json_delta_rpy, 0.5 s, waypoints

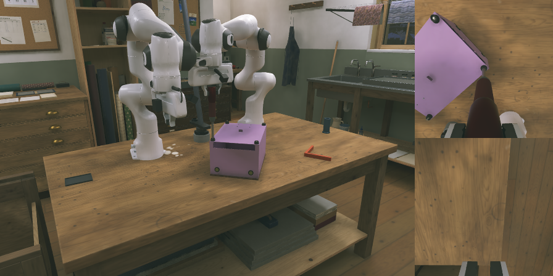R 611 -461 329, 0 0 -100, 100 0 0, 13. L 457 -198 380, 0 0 -100, 0 -100 0, 36. Camera 1519 -845 592, -82 48 -32, 51 86 -3

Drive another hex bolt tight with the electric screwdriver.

{"right": {"position": {"x": 0.1, "y": 0.0, "z": 0.0}, "rotation": {"roll": 0.1, "pitch": -0.1, "yaw": 0.1}}, "left": {"position": {"x": 0.0, "y": 0.0, "z": -5.1}, "rotation": {"roll": 0.1, "pitch": 0.2, "yaw": 0.0}, "grip": 0.33}}
